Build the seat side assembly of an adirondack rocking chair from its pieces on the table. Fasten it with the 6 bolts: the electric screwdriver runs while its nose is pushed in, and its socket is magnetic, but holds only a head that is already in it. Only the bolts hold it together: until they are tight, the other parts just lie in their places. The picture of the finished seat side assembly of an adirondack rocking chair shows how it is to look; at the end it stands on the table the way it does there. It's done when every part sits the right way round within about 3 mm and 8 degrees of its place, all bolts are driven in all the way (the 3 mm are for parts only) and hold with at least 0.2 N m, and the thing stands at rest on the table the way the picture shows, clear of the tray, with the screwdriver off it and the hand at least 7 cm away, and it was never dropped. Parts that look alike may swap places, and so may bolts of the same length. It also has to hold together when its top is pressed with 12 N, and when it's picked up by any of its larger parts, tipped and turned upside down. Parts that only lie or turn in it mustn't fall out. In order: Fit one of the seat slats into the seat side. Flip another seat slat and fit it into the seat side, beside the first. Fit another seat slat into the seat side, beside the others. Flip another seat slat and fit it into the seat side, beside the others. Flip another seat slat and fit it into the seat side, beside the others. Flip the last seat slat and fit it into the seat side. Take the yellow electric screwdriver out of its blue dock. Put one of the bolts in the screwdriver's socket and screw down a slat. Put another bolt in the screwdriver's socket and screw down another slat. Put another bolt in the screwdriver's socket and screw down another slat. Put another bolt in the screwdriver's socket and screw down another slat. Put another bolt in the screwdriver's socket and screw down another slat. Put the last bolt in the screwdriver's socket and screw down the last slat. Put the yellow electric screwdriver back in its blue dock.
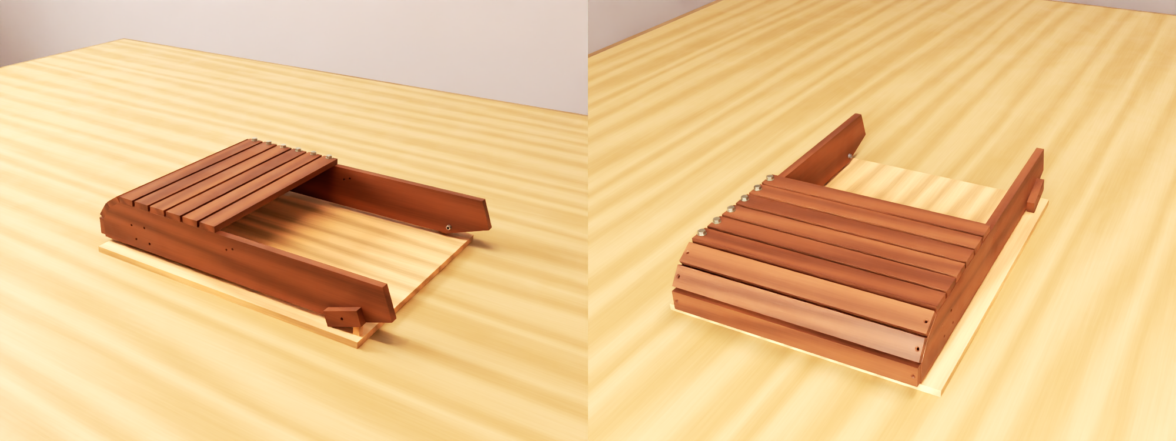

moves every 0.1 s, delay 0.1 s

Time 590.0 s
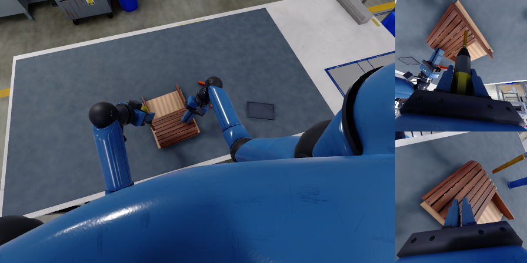C568 R484701346443574465418446517010e541645291 L451662336526585547412500548038e445649239

R500497499 L502494500
R502493500 L508491501502498496500
R506490501501501499500 L515491503503496492500
R514492504501503498500 L525495505504494487500
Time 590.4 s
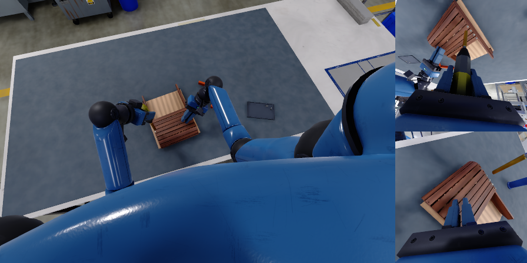C568 R485700346443574465418446518011e542645290 L453660336527584548412502547038e446649239

R524496507502505496500 L533500507504492482500
R534501510503507494500 L538505508503491478500
R541505513503508493500 L541510508503489476500
R545507514503509493500 L541514508502488475500
